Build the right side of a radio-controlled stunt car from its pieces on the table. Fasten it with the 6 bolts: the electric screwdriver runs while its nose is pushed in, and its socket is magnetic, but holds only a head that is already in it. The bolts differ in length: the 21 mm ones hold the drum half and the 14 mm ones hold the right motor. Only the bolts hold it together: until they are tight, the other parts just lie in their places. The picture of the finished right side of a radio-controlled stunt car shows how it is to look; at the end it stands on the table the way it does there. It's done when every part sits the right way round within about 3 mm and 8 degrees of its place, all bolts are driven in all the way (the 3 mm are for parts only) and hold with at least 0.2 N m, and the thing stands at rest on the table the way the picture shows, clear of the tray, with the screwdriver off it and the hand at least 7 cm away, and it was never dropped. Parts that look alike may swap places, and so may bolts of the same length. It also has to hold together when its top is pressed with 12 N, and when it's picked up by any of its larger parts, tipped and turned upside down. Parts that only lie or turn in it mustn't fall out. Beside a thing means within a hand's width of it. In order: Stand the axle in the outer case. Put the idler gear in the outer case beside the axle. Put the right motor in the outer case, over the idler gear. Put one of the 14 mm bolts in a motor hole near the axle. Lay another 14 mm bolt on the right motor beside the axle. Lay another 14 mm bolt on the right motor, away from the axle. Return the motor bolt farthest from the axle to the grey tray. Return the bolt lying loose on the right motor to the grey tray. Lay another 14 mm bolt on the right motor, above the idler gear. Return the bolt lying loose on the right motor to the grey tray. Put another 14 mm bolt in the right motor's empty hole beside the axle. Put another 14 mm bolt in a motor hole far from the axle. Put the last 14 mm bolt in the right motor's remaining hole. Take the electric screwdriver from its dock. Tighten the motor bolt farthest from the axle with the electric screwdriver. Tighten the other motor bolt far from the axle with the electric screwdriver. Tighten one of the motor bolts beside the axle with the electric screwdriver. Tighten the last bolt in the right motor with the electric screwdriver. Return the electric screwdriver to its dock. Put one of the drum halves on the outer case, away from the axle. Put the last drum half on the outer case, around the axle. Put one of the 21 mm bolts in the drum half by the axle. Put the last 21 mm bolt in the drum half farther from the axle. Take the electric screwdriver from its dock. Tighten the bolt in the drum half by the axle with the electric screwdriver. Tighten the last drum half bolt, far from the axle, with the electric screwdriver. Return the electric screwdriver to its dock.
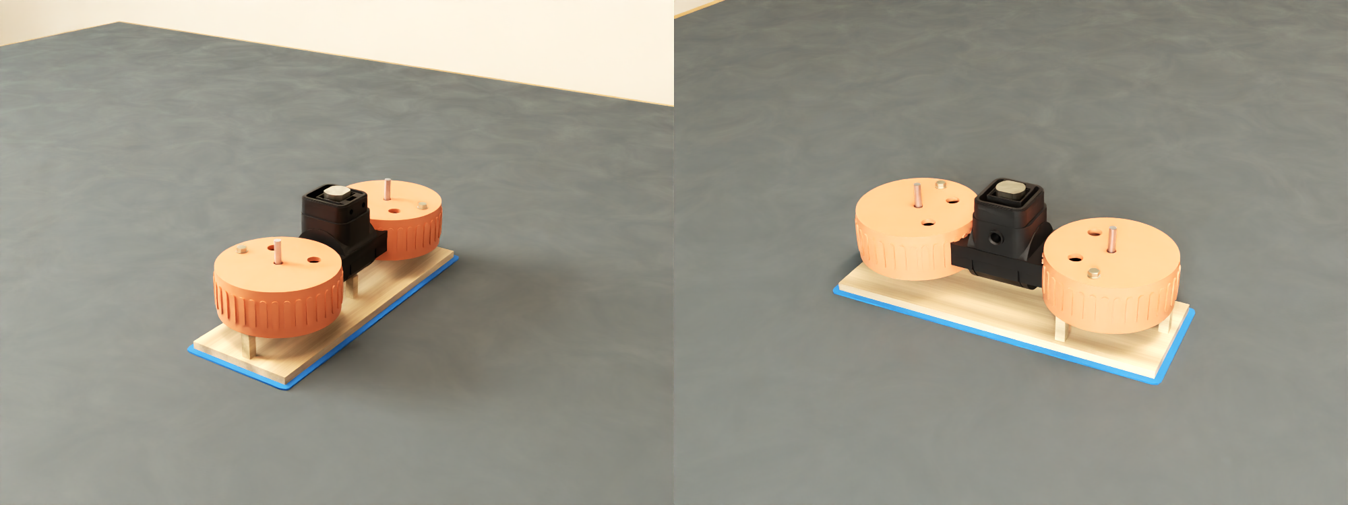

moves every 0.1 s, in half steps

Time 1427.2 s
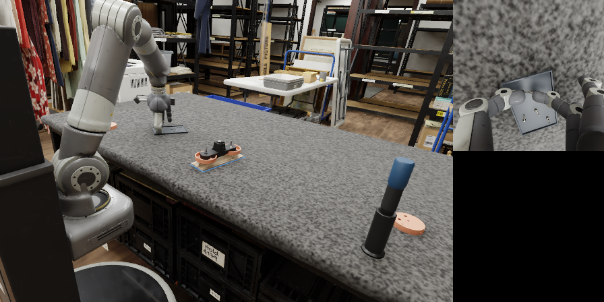C524 R432605544498599516491484598011t500482656i530603672m500517661r470602672e430500441

Rt500494501
hold
Rt500494502
hold
Rt500495503
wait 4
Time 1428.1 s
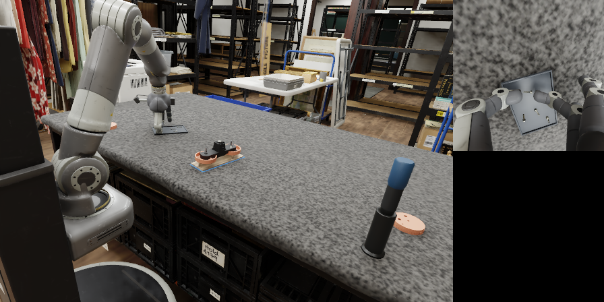C524 R432605544498599516491484598019t500477657i530603672m500519661r470602672e430500441

R501506498
R501502498
R500496500t500498502
R500488500
R500480500t500500501i500501499m500501500r500502500
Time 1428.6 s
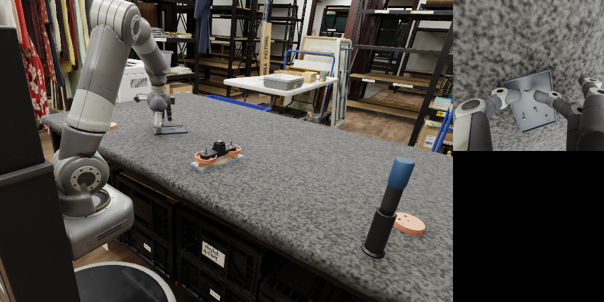C524 R432603544498599517491483598021t500475659i530603672m500519661r470602672e429499440

R500478500t500503499i500511493m500500499r500512493
R500482500i500515490r500516490
R500486500i500516489r500515489
Ri500510492r500510492
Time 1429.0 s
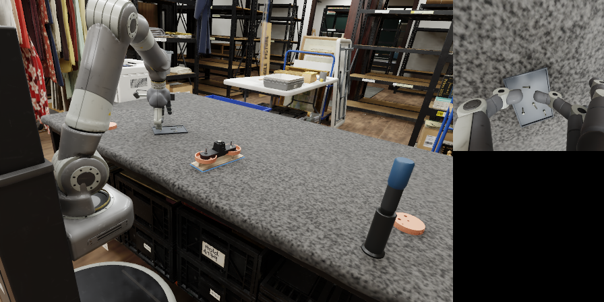C524 R432599544498598517491483598018t500478658i530619662m500519660r470619662e428498439

Ri500507495r500506495
Rt500501500i500504497r500504497
hold
Rr500501499
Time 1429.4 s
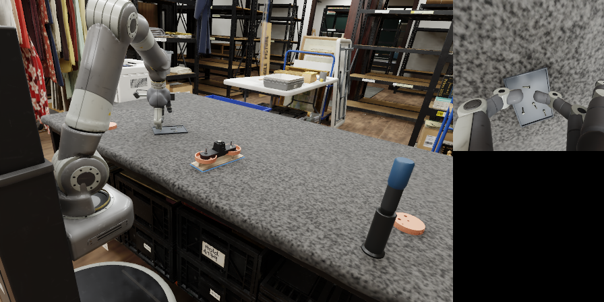C524 R432599544498598517491483598017t500478658i530624657m500519660r470625657e428498439

hold
hold
Ri500500499r500503497
hold
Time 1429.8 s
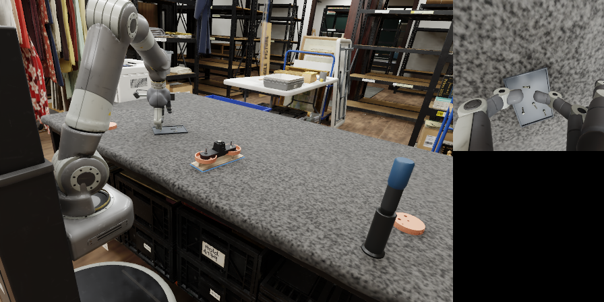C524 R432599544498599517491483598017t500479658i530623658m500519660r470622659e428498439

Ri500501499
hold
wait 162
R500498500
R500494500500498500500
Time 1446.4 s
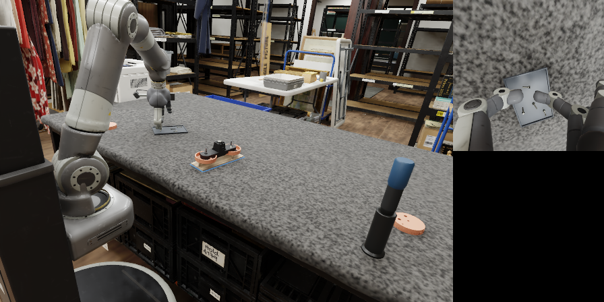C524 R432599544498599517491483598017t500479658i530625657m500519660r470622659e428498439

R501488503500496500500
R501486503499490502500
R501486503497480505500t500501499m500499499r500502498
R501486503496470507500t500503498i500496504m500496498r500499500
